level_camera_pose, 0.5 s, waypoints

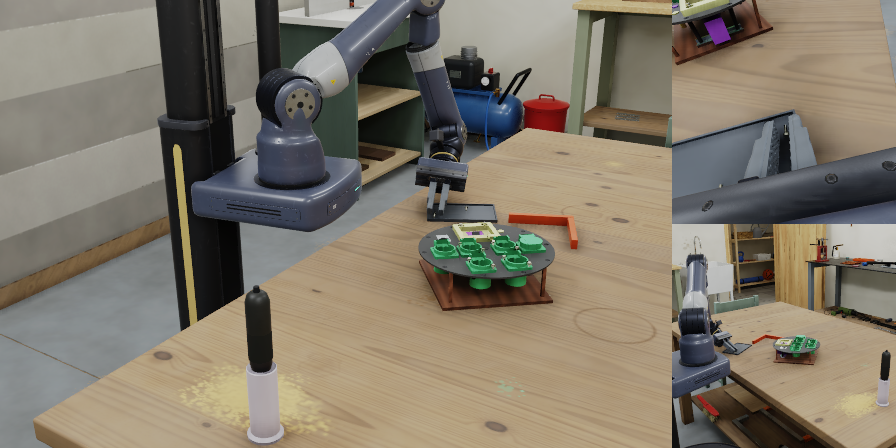R 202 633 1644, -22 50 -84, -98 -12 19, 13. Base. Camera 652, -1 38 93, 100 2 0
R551658661478550416402488519013 B500500500

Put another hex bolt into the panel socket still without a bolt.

R551658661478550416402488519005
